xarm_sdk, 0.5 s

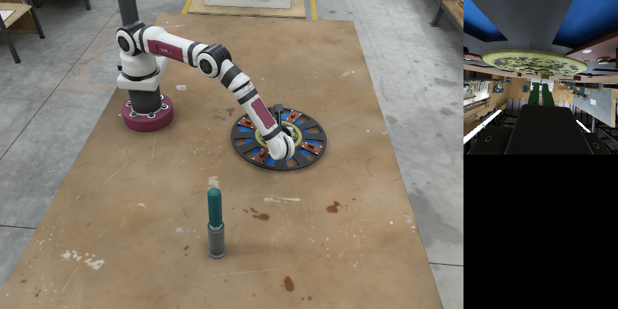R 435 -40 807, -4 92 -38, -100 -4 1, 6. Camera 385 -996 1563, -7 72 -69, 100 10 0
arm.set_servo_cartesian([434.6, -39.8, 806.9, 178.9, 67.8, -88.7])
arm.set_gripper_position(64)

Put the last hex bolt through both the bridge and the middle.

arm.set_servo_cartesian([435.3, -39.6, 800.4, 178.7, 67.6, -88.9])
arm.set_gripper_position(2)
